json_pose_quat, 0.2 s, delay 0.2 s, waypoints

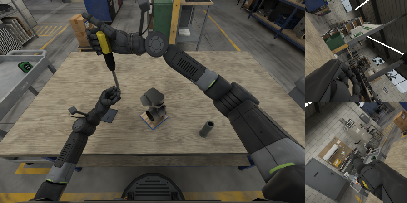R 438 209 1242, -50 86 -1, 86 50 -2, 0, tips 65 95 80, 22 49 76, 5 46 76, -12 45 76, -29 49 76. L 474 146 993, 24 -93 26, -97 -26 -3, 0, tips 19 -41 106, 19 -54 108, 6 -45 63, -10 -43 56, -22 -42 51. Base. Head 0 50. Camera 78 2 1412, 63 0 -78, 0 -100 0
{"right": {"position": [0.438, 0.209, 1.242], "rotation": [0.613, -0.360, -0.613, -0.344], "gripper": 0.000, "thumb": [0.065, 0.095, 0.080], "index": [0.022, 0.049, 0.076], "middle": [0.005, 0.046, 0.076], "ring": [-0.012, 0.045, 0.076], "little": [-0.029, 0.049, 0.076]}, "left": {"position": [0.474, 0.146, 0.993], "rotation": [0.477, 0.475, -0.378, 0.636], "gripper": 0.000, "thumb": [0.019, -0.041, 0.106], "index": [0.019, -0.054, 0.108], "middle": [0.006, -0.045, 0.063], "ring": [-0.010, -0.043, 0.056], "little": [-0.022, -0.042, 0.051]}, "base": [0.000, 0.000, 0.000], "head": [0.000, 0.871]}

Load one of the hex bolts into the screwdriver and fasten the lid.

{"right": {"position": [0.438, 0.208, 1.242], "rotation": [0.611, -0.359, -0.619, -0.339], "thumb": [0.065, 0.096, 0.079], "index": [0.022, 0.048, 0.072], "middle": [0.005, 0.047, 0.073], "ring": [-0.012, 0.045, 0.073]}, "left": {"position": [0.474, 0.146, 1.001], "thumb": [0.019, -0.047, 0.102], "index": [0.020, -0.051, 0.105], "middle": [0.006, -0.045, 0.064]}, "head": [-0.009, 0.868]}
